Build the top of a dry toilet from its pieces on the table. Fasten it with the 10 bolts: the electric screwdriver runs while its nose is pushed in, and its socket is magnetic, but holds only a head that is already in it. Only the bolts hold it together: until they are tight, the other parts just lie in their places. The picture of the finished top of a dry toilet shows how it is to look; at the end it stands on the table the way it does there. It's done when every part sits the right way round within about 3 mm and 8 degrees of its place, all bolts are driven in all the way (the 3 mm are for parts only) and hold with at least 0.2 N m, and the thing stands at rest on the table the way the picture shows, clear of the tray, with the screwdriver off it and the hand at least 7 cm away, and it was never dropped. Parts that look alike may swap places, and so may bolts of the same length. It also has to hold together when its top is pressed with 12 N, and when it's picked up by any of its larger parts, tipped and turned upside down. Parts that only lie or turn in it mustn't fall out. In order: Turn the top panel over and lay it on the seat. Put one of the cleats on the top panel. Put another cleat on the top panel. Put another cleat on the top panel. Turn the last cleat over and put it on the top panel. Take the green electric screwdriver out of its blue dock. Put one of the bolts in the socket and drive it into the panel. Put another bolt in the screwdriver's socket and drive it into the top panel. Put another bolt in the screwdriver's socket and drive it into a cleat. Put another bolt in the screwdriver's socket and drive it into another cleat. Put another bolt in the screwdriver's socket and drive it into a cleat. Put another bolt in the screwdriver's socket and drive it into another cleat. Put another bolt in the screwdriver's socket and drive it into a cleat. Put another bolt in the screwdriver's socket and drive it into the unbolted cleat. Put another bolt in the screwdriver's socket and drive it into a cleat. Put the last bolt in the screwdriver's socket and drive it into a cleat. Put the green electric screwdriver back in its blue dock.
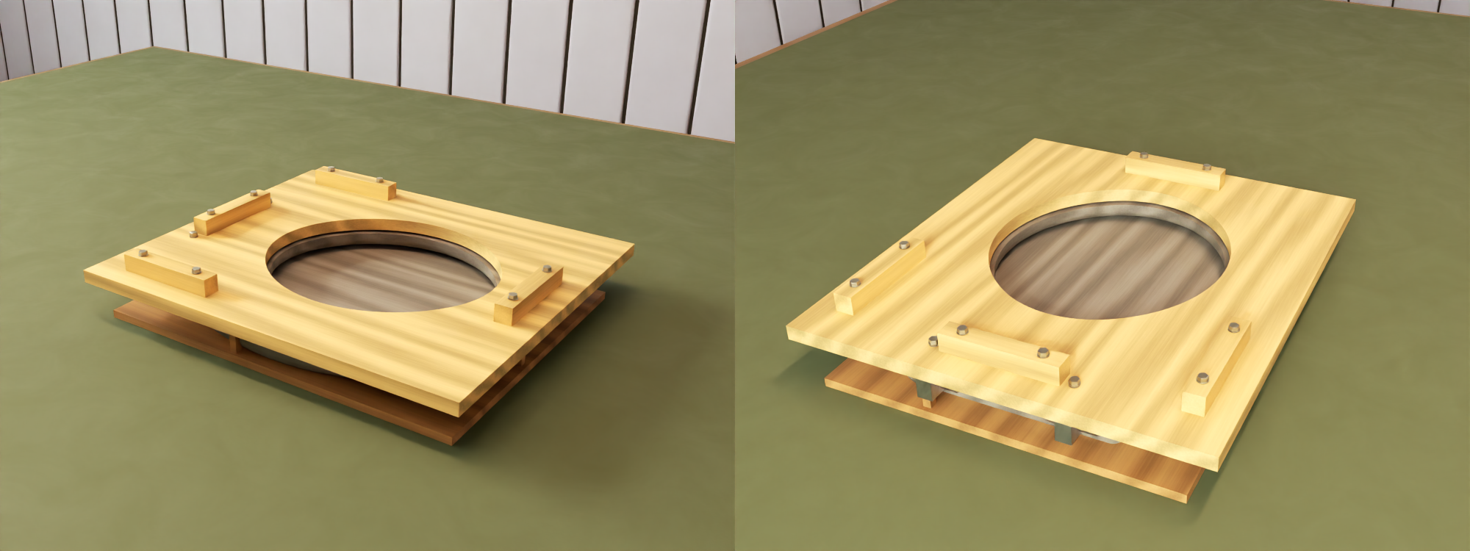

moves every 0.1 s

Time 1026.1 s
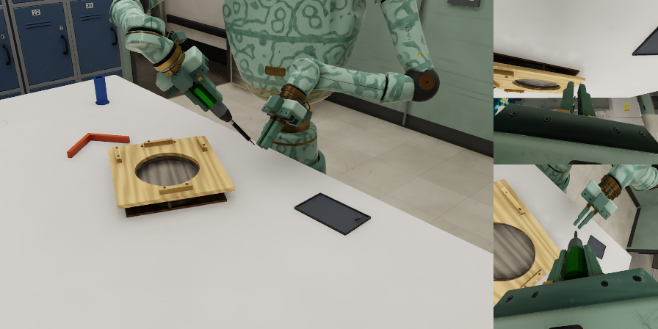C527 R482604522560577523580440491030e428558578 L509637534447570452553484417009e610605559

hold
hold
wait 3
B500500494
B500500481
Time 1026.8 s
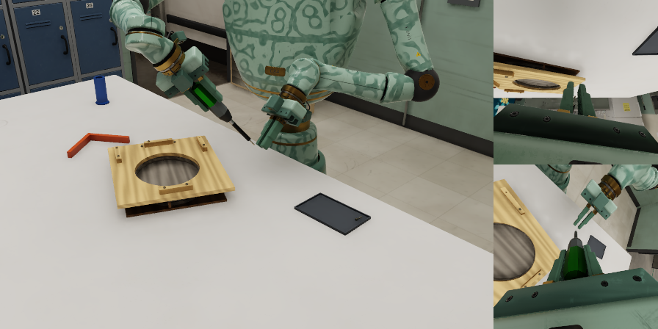C527 R482604522560577523580440491030e427558579 L509637534447570452553484417009e610605558

B500500464
R499498501 B500500449
B500500438
B500500431
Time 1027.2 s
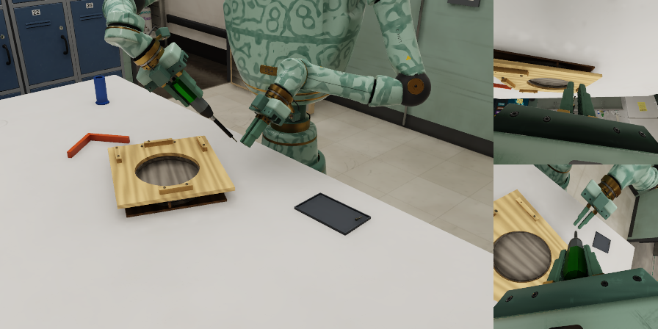C527 R468604530562577514578440480030e422557594 L497637539441570460541484410009e600605549

B500500427
B500500427
B500500432
B500500442
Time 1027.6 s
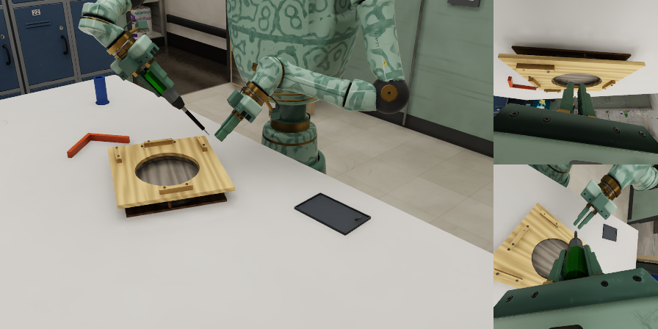C527 R450604546564577501572440465030e418557617 L480637548434570473522484404009e583605537

B500500455
B500500470
B500500486
hold
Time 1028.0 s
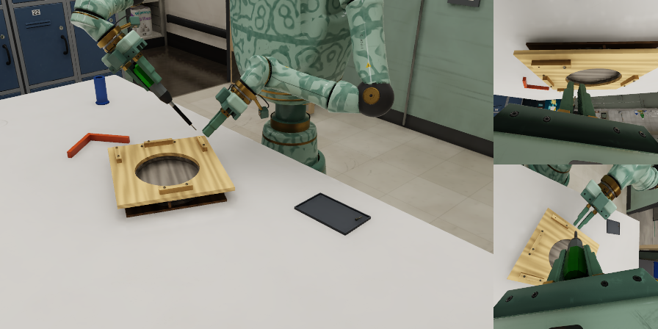C527 R443604554564577495568440458030e418558628 L473637554432570479513483402009e575605533

hold
hold
hold
hold
hold
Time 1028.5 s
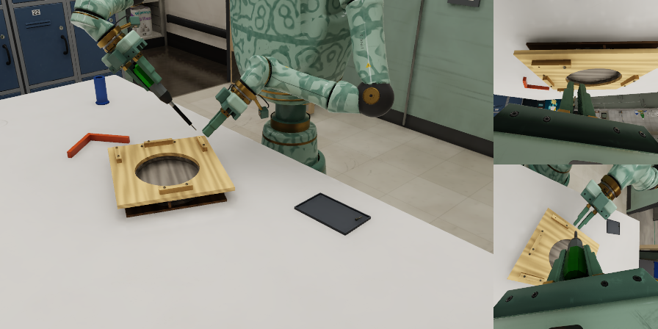C527 R443604554564577495569440458030e418557628 L473637554432570479513484402009e575605533

hold
hold
hold
hold
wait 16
